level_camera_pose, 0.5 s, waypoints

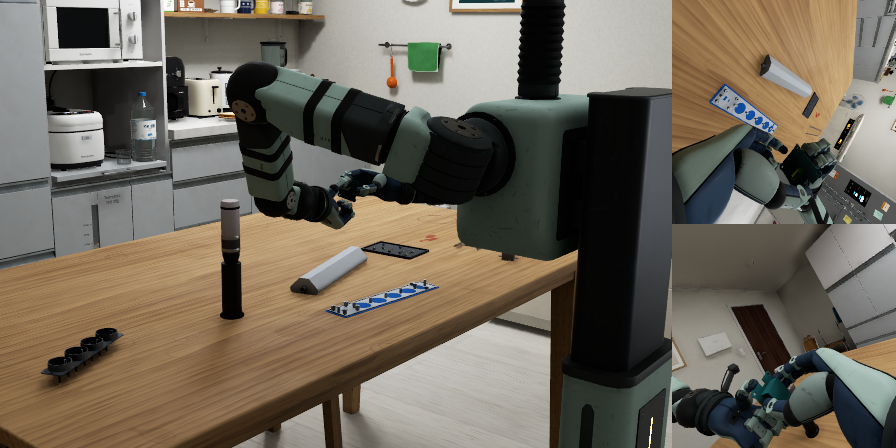R 33 308 1651, -56 7 -83, -82 -22 54, 21, tips 12 22 104, 20 55 105, 5 56 105, -8 36 47. L 26 320 1634, 58 -36 73, -3 -91 -42, 32, tips 12 -9 104, 13 -70 106, 5 -37 62, -9 -34 56. Base. Camera 1326, 0 23 97, 100 -1 0
R508577663444507417418478554021t500500500i500500500m500500500r500500500 L506580659558464573497409458032t500500500i500500500m500500500r500500500 B500500500

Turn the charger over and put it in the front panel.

R508579663444511418418479554006t501509498i499495499m500496499 L501579652558465573497409459033t500499500 B500501500
